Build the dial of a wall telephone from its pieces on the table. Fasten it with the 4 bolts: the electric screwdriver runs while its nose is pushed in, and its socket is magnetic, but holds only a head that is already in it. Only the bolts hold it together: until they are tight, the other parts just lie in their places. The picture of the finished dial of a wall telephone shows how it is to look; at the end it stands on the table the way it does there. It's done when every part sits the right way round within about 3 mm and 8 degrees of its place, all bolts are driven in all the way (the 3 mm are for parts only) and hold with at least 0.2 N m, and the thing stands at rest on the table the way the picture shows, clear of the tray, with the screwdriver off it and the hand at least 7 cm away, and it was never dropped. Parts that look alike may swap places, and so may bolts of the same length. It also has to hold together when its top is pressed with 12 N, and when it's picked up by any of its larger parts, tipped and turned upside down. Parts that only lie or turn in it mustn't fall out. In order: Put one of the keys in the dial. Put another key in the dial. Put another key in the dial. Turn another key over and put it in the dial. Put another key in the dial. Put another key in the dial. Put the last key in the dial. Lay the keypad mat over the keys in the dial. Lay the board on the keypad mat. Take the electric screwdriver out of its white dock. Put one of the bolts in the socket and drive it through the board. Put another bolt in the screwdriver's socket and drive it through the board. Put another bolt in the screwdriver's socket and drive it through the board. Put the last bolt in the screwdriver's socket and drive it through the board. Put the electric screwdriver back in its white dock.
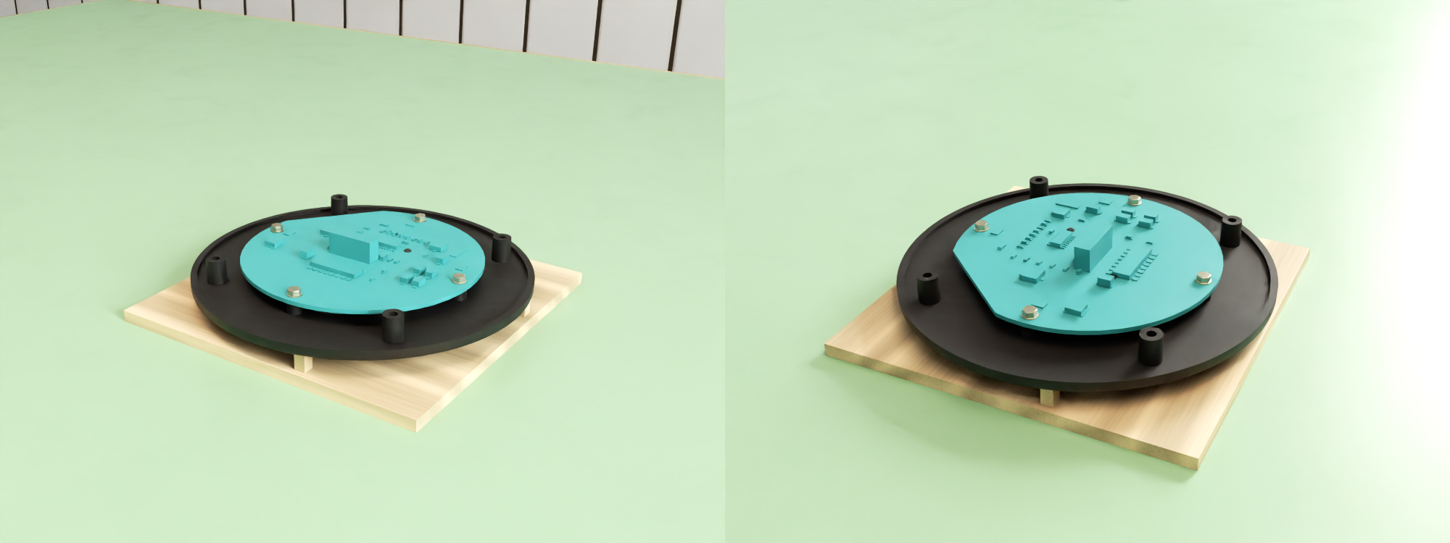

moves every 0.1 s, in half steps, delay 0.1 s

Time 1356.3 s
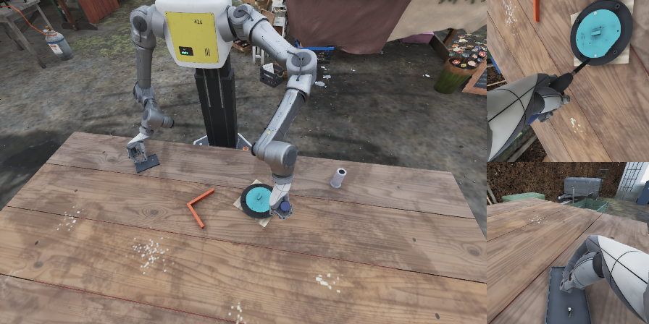C551 R370709425510585449401503485000t519544622i520557623m507548568r489547560e353684533 L543675339569564466572436525000t524420622i525417601m506448584r488459579e551600440

R562502539484488500500e508506539 L428476543504496501500
R568506541481484497500 L417486546508496499500
R566510540480482496500 L412494545511494499500
R568512538481482494500e503502545 L411500547513492501500
R560516534483484495500 L411504550513492501500
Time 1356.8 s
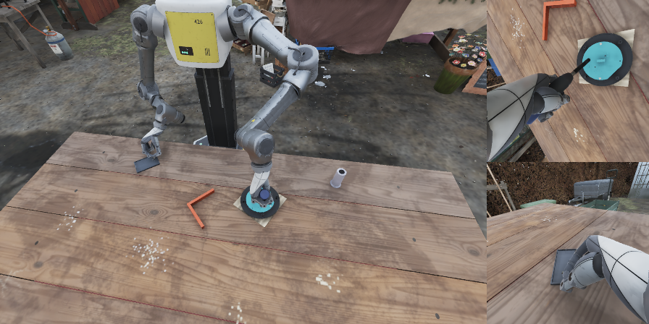C551 R386710434517578439404501474000t519544622i520557623m507548568r489547560e355685544 L525671349570565471571434524000t524420622i525417601m506448584r488460579e550597440

R546518527487490497500 L410508551514492502500e459502477
R528518517493494496500 L410508551514490502500
R513510506 L412510548514490502500
L414512547516490500500
L415512548516490500500
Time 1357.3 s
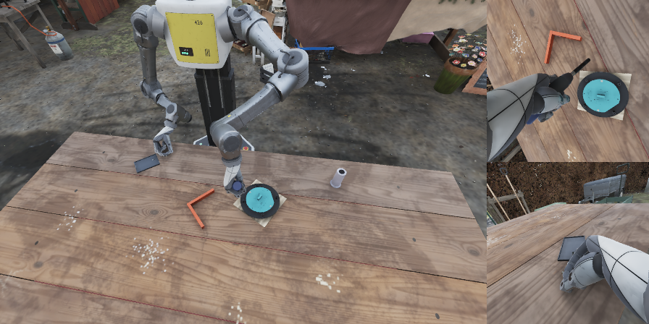C551 R397714439525571434406501466000t519544622i520557623m507548568r489547560e357686550 L502674362571568484570432522000t524420622i525417601m506448584r488460578e541598435

L414512549514490502500
R499498504 L417514549514492502500e439512481
Re495494496 L418518548517490502500
L418520551517490502500
L418524553516490500500e437524487
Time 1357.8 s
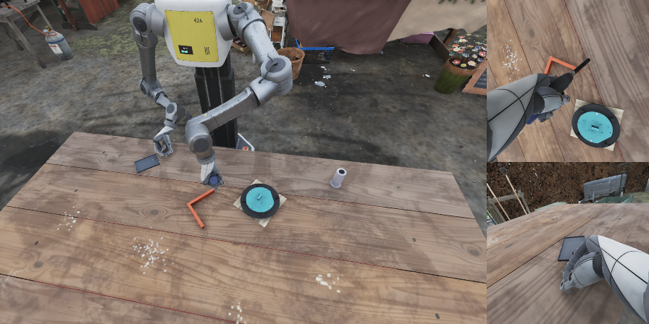C551 R397713439525571434406501466000t519544622i520557623m507548568r489547560e357684550 L483678373572569497568429518000t524420622i525417601m506448584r488460578e527601430

L417518549514490502500
L417522549514490502500r500499494
L420524552514490502500
L420524552516490503500
L420526552517490502500
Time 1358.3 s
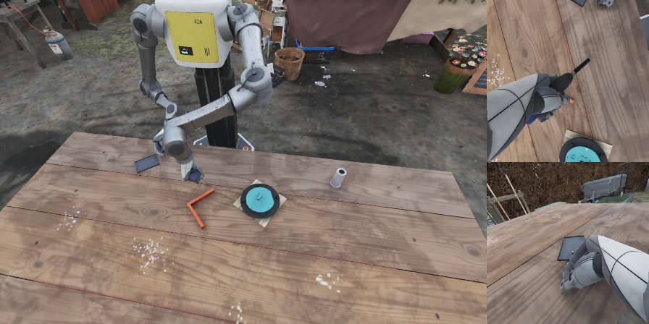C551 R397714439525571434406501466000t519544622i520557623m507548568r489547560e356685550 L459685388571568515567427514000t524420622i525417601m506448584r488460578e510608428

L420528549516490500500e421526505
L423532552514492502500
L424532553513492503500
L427538550514490502500
R502498501 L436540542513492503500
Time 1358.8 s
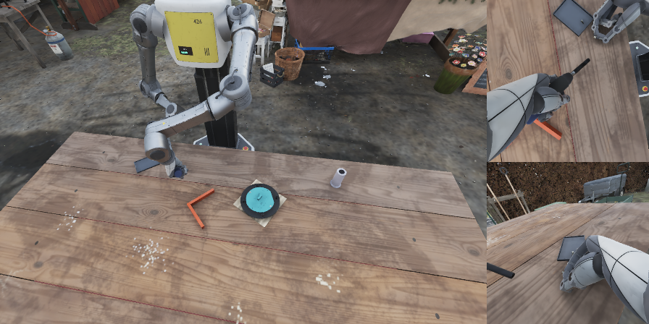C551 R397714439525571434406501466000t519544622i520557623m507548568r489547560e356685550 L437694403569565531566425509000t524420622i525417601m506448584r488460578e491616430

L454540531509494502500
L474530517504496501500
L491514508
hold
hold
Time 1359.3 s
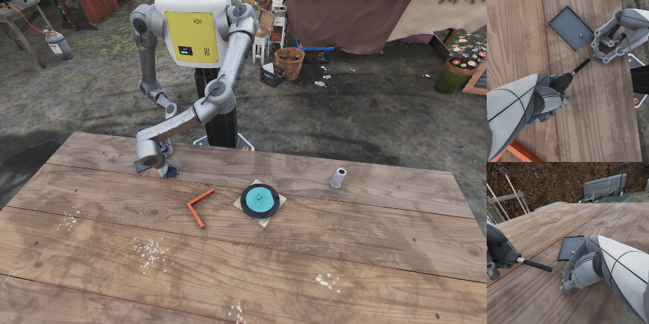C551 R397714439525571434406501466000t519544622i520557623m507548568r489547560e356685550 L426703410568562540565424506000t524420622i525417601m506448584r488460578e478623434

hold
hold
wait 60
L500498503
L497500513
L492502525
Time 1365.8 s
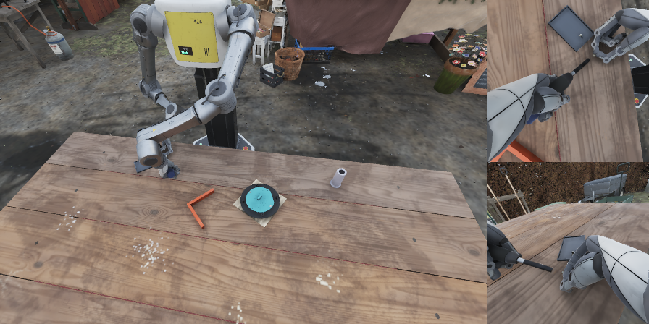C551 R397714439525571434406501466000t519544622i520557623m507548568r489547560e356685550 L426703409568562540566425506000t524420622i525417601m506448584r488460578e478623434

L492502525
L495502514502500501500
L498502509
R502498501 L499500507
L500500506
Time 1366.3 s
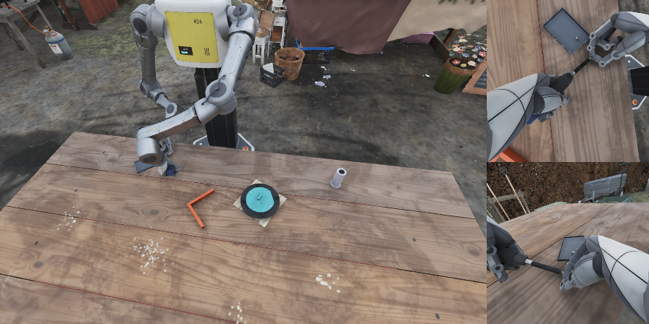C551 R397714439525571434406501466000t519544622i520557623m507548568r489547560e356685550 L424704414568562540566425506000t524420622i525417601m506448584r488460578e478624435

L502498504
hold
hold
hold
hold
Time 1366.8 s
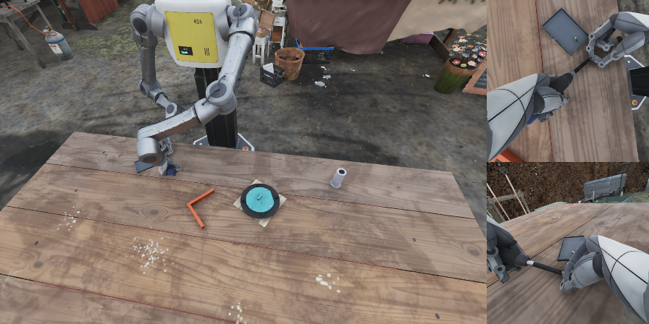C551 R397714439525571434406501466000t519544622i520557623m507548568r489547560e356685550 L424704414568562540566425506000t524420622i525417601m506448584r488460578e479625435

hold
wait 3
Rt500507498i501494497
Rt501509496i502491495
Rt501510496
Rt501510496
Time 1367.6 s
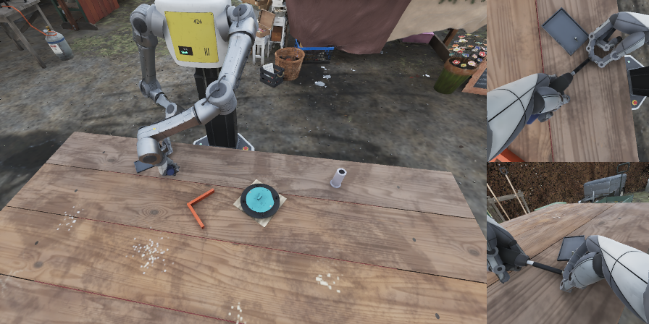C551 R397714439525571434406501466000t519545622i520557623m507548568r489547560e356685550 L424704414568562540566425506000t524420622i525417601m506448584r488460578e478625435

Rt501509496
Rt501509496
Rt501509496
Rt501509496
Rt501509496
Rt501509496
Rt501509496
Rt501509496 L500498503
Rt501509496 L499498504497502500500
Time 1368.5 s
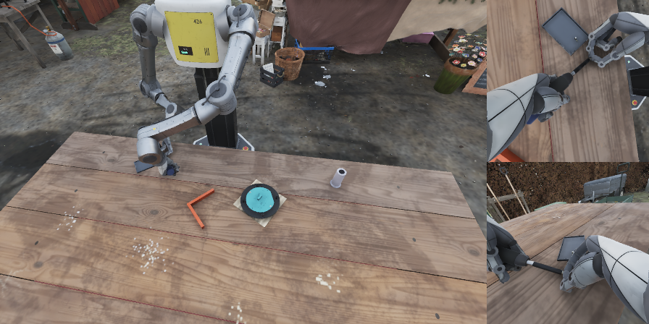C551 R397714439525571434406501466000t519545622i520557623m507548568r489547560e356685550 L424704414568562540566425506000t524420622i525417601m506448584r488460578e479625435

Rt501509496 L498498509
Rt501509496 L496496510496502499500
Rt501509496 L494494513494504498500e490492499
Rt501509496 L491494513494506498500
Rt501509496 L490494515495506496500
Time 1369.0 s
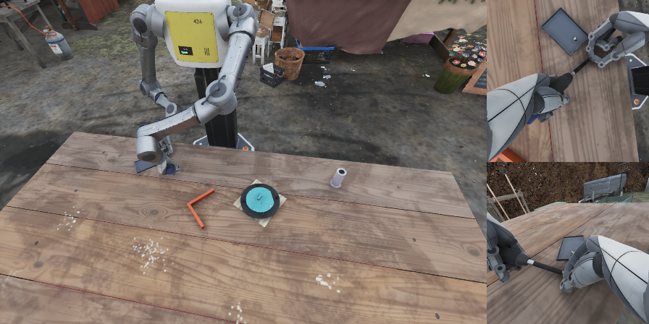C551 R397714440525571434406501466000t519545622i520557623m507548568r489547560e356685550 L424704415569562538565424507000t524420622i525417601m506448584r488460578e478624434

Rt501509496 L494496513495506496500
Rt501509496 L495496509
Rt501509496 L500494503m500501495
Rt501509496i501490495 L503492497
Rt501509496 L504490495498504499500i500506498
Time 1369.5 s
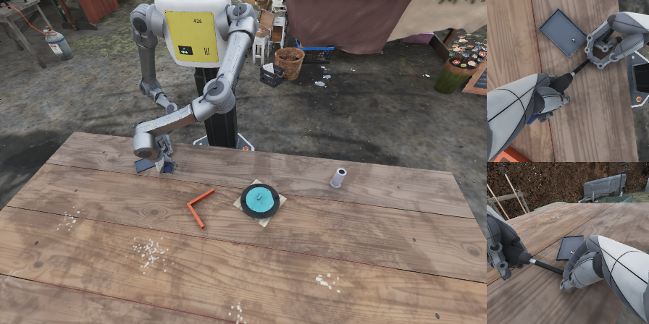C551 R397714440525571434406501466000t519545622i520557623m507548568r489547560e356685551 L422703416571562535563423508000t524420622i525418600m506448584r488460578e477623434

Rt501509496 L502488494497504497500
Rt501510496 L501488496496504499500
Rt501510496 L498490499496504499500
Rt501510496 L497494503
Rt501509496 L498498506
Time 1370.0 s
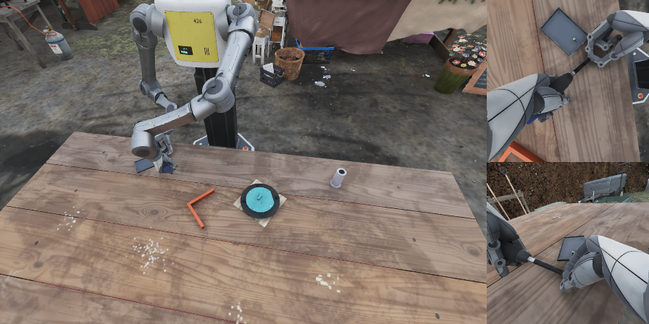C551 R397714439525571434406501466000t519545622i519557624m507548568r489547560e356685550 L422701414573561532562422508000t524420622i525418600m506448584r488460578e476621434

Rt501509496 L498502509
Rt501509496 L498502511
Rt501509496 L497502513
Rt501509496 L497502513
Rt500509496
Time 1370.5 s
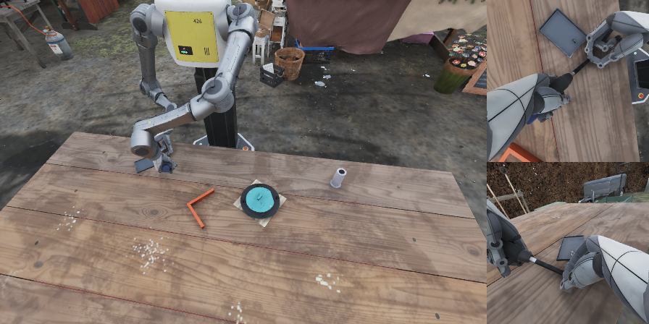C551 R397714440525571434406501466000t519545622i519557624m507548568r489547560e356685550 L422702415573561531561422509000t524420622i525418600m506448584r488460578e476622435

Rt500509496
Rt500509496 L502498504
Rt500509496 L503496500
Rt500509496 L503494497
Rt500509496 L503494497500502500500
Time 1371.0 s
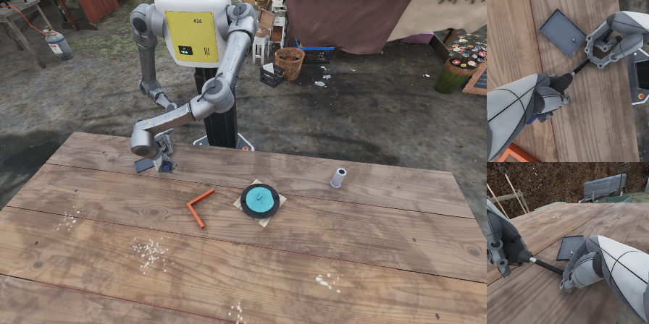C551 R397714440525571434406501466000t519545622i519557624m507548568r489547560e356685550 L422702415573561532562422509000t524420622i525418600m506448584r488460578e476622434

Rt500509496
Rt500509496
Rt500509496
Rt500509496
Rt500509496
Rt500509496
Rt500509496
Rt500509496
Rt500509496
Rt500507497i502492496
Rt499505498i501494497
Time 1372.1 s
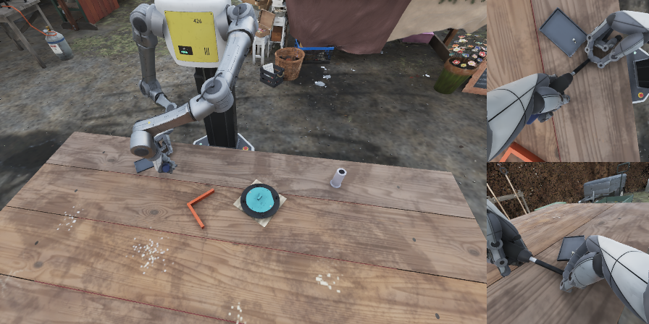C551 R397714439525571434406501466000t519545622i519557624m507548568r489547560e356685550 L422701414573561531561421508000t524420622i525418600m506448584r488460578e475621435

Rt499505498
Rt499504498i501495497m500500501r500499501
Rt499504498m500500502
Rt499503499i501496498r500499502
Rt499503499m500499502
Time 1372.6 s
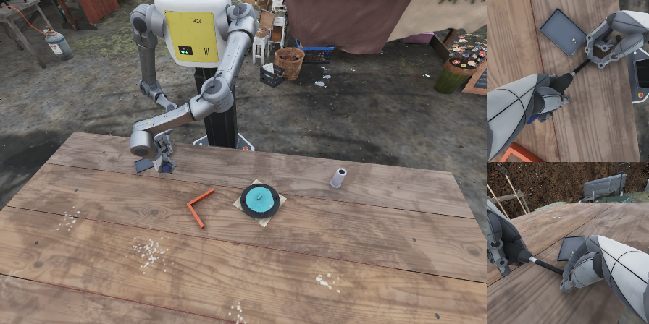C551 R397714439525571434406501466000t519545622i520557624m507548569r489546561e356685550 L422701414573561531561421508000t524420622i525418600m506448584r488460578e475621435

Rt499503499m500499502r500499502
Rt499503498i500497498m500499502r500499502
Rt499503498m500500502
Rt499503499
Rt499503499r500500501 L504494498
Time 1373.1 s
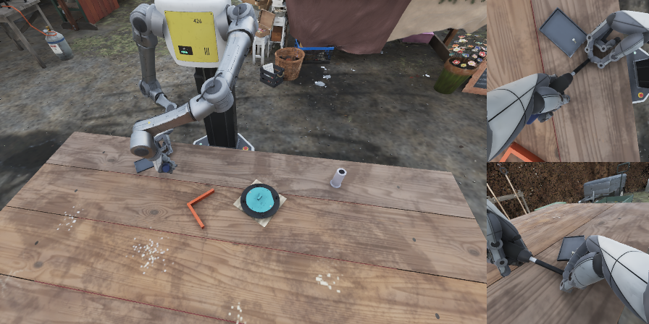C551 R397714439525571434406501466000t519544622i520557623m507547572r489545564e356685550 L422701414573561531561421508000t524420622i525418600m506448584r488460578e475621435

Rt499503499m500500501 L505492494
Rt499503499 L511496491503498503500
Rt499503499m500500501 L516500488506496505500
Rt499503499 L520502483508494509500
Rt499503499 L521500482508494509500
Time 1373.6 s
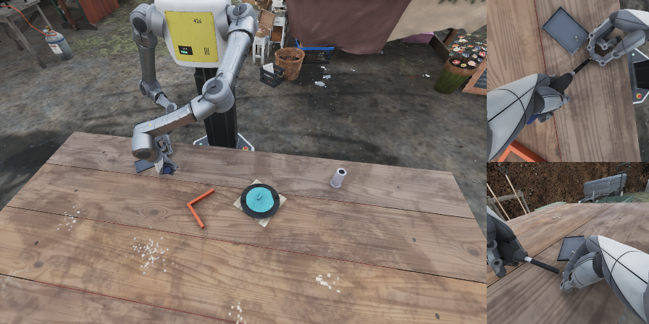C551 R397714439525571434406501466000t519544622i520557623m507547573r489545565e356685550 L424701412571561534563422507000t524420622i525418600m506448584r488460578e476621434

Rt499503499 L516498488
Rt499503499 L507496495
Rt499503499
Rt499503499
Rt499503499
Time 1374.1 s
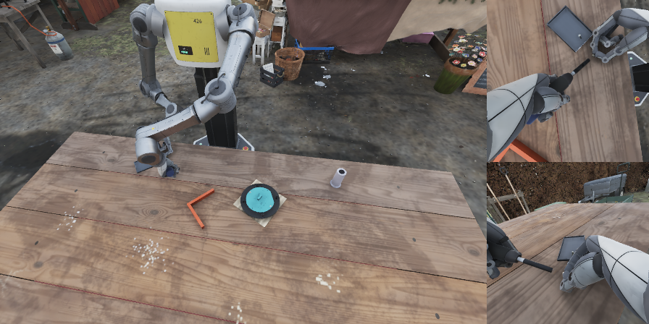C551 R397714439525571434406501466000t519544623i520557623m507547573r489545565e356685550 L426702410569562538565424506000t524420622i525418600m506448584r488460578e478622434

Rt499503499
Rt499503499
Rt499503499
Rt499503499
Rt499503499
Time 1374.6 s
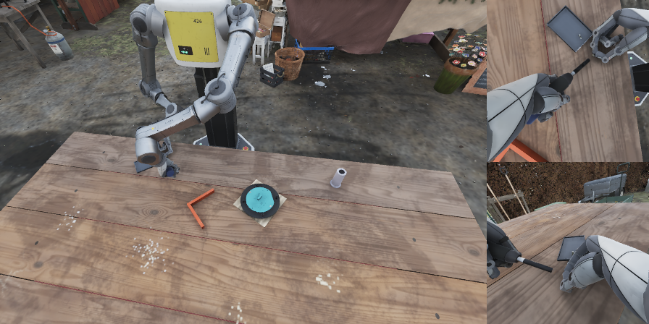C551 R397714439525571434406501466000t519544623i520557623m507547573r489545565e356685550 L426702410569562537565424506000t524420622i525418600m506448584r488460578e478622434

Rt499503499
Rt499503499
Rt499503498
Rt499503498
Rt499503498 L502498501500498503500
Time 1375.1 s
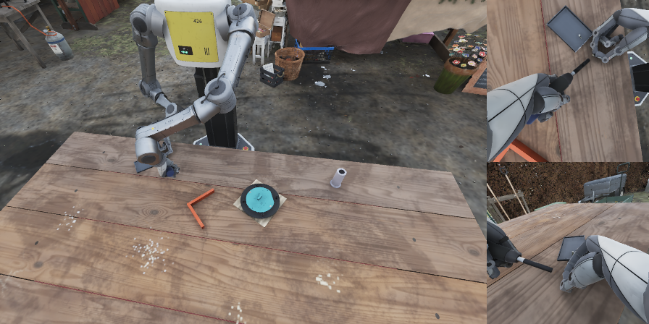C551 R397714439525571434406501466000t519544622i520557623m507547573r489545565e356685550 L426702410569562537565424506000t524420622i525418600m506448584r488460578e478622434

Rt499503499
Rt499503499 L503496503
Rt499503499
Rt499503499
Rt499503499
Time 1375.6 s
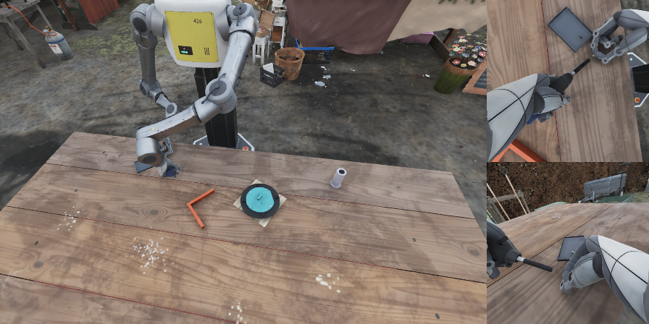C551 R397714439525571434406501466000t519544622i520557623m507547573r489545565e356685550 L426702410568562538565424507000t524420622i525418600m506448584r488460578e479622434

Rt499503499
Rt499503499
Rt499503499
Rt499503499i501497499
Rt499503498
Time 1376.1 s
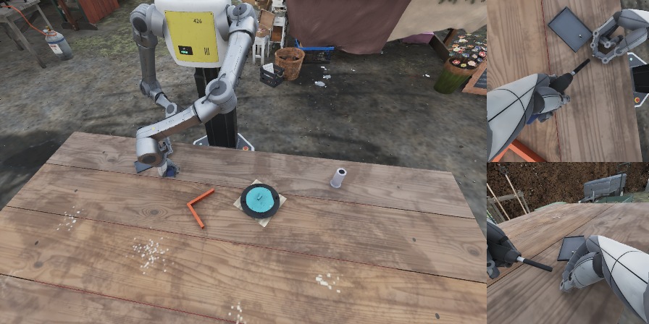C551 R397714439525571434406501466000t519544622i520557623m507547573r489545565e356685550 L426702410568562538565424507000t524420622i525418600m506448584r488460578e479622434

Rt499503499
Rt499503499
Rt499503499
Rt499503499
Rt499503499
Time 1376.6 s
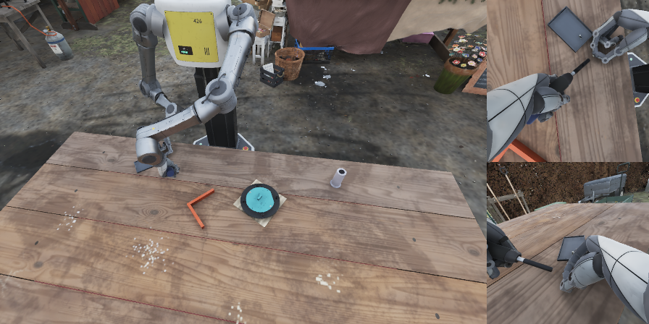C551 R397714439525571434406501466000t519544622i520557624m507547573r489545565e356685550 L426702410568562538565424507000t524420622i525418600m506448584r488460578e479622434

Rt499503499
Rt499503499
Rt499503499
Rt499503499
Rt499503499
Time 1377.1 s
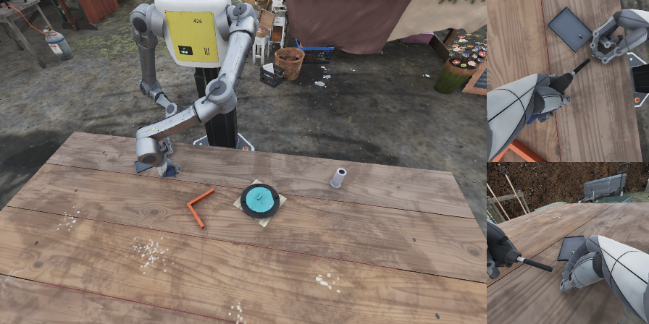C551 R397714439525571434406501466000t519545623i520557624m507547573r489545565e356685550 L426702410568562538565424507000t524420622i525418600m506448584r488460578e479622434

Rt499503499
Rt499503499
Rt499503499
Rt499503498
Rt499503498
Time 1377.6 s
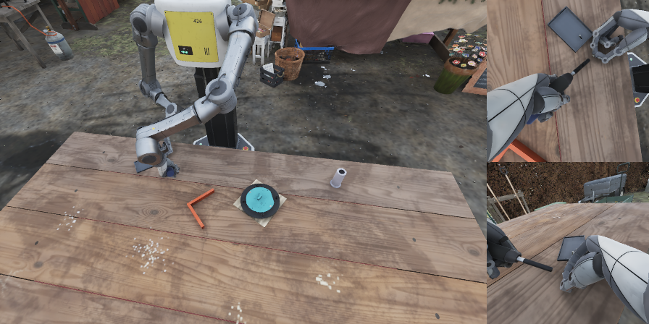C551 R397714439525571434406501466000t519545623i520557624m507547573r489545565e356685550 L426702410568562538565424507000t524420622i525418600m506448584r488460578e479622434

Rt499503499
Rt499503499
Rt499503499
Rt499503499
Rt499503499
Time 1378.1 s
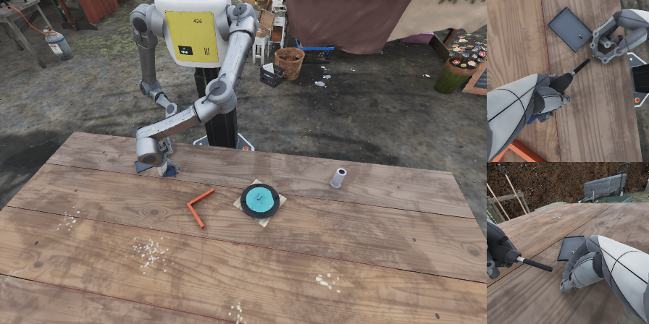C551 R397714439525571434406501466000t519545623i520557624m507547573r489545565e356685550 L426702410568562538565424507000t524420622i525418600m506448584r488460578e479622434

Rt499503499
Rt499503499
Rt499503499
Rt499503499
Rt499503499
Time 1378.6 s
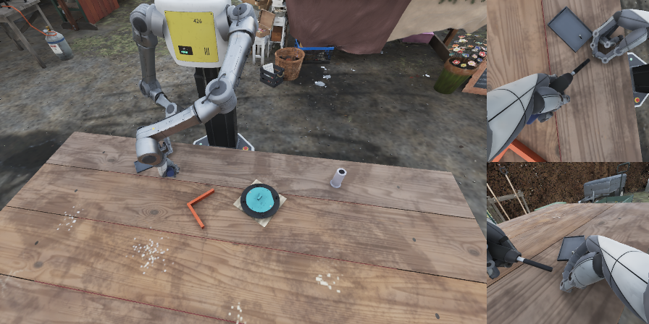C551 R397714439525571434406501466000t519545623i520557624m507547573r489545565e356685550 L426702410568562538565424507000t524420622i525418600m506448584r488460578e479622434

Rt499503498
Rt499503498
Rt499503499
Rt499503499
Rt499503499
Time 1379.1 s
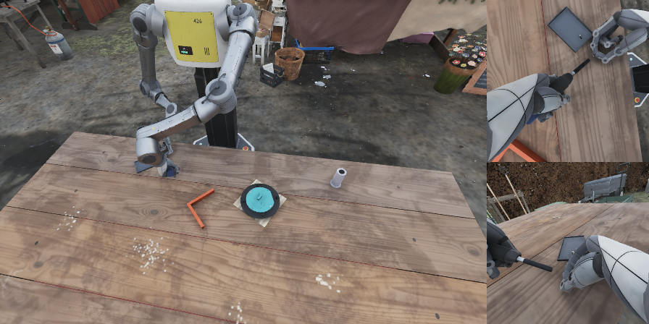C551 R397714439525571434406501466000t519545622i520557624m507547573r489545565e356685550 L426702410568562538565424507000t524420622i525418600m506448584r488460578e479622434

Rt499503499
Rt499503499
Rt499503499
Rt499503499
Rt499503499
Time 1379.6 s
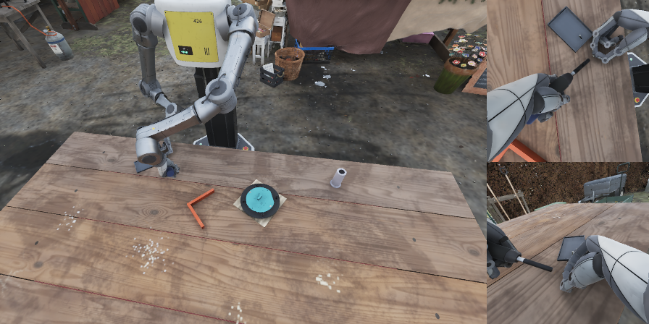C551 R397714439525571434406501466000t519545623i520557624m507547573r489545565e356685550 L426702410568562538565424507000t524420622i525418600m506448584r488460578e479622434

Rt499503499
Rt499503499
Rt499503498
Rt499503498
Rt499503499
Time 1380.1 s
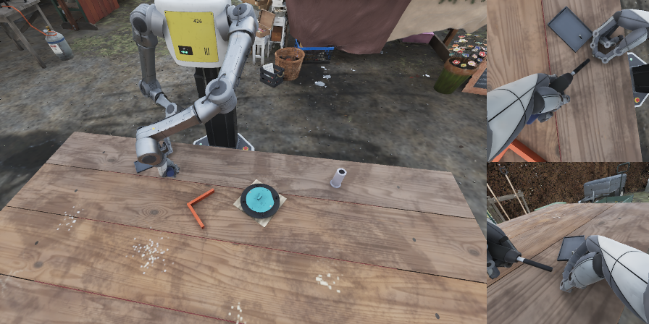C551 R397714439525571434406501466000t519545623i520557624m507547573r489545565e356685550 L426702410568562538565424507000t524420622i525418600m506448584r488460578e479622434

Rt499503499
Rt499503499
R502500501t499503499
R502506501t499503499
R502508501t499502499i500499499
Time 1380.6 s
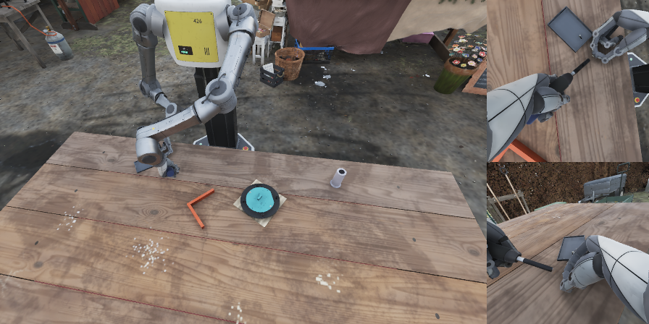C551 R397714439525571434406501466000t519545623i520557624m507547573r489545565e356685550 L426702410568562538565424507000t524420622i525418600m506448584r488460578e479622434

Rt500500499i500499500
Rt500499500i500501500
hold
Rt500498500i500502500
Ri500502500
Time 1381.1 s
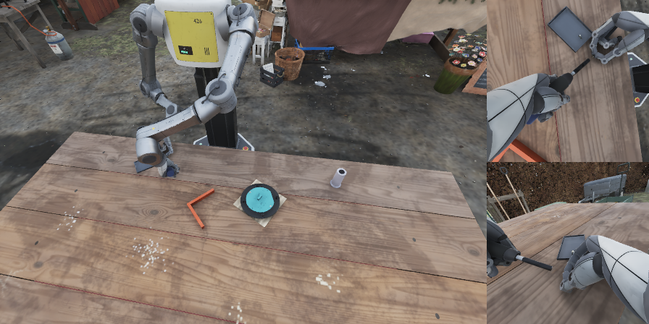C551 R397715439525571434406501466000t519544622i520557624m507547573r489545565e356685550 L426702410568562538565424507000t524420622i525418600m506448584r488460578e479622434

Rt499495500i499505500
Rt499494500i499506500m500500503r500500502
Ri499505500m500500505r500500503
Rm500500505r500499504
Rm500499503r500499505
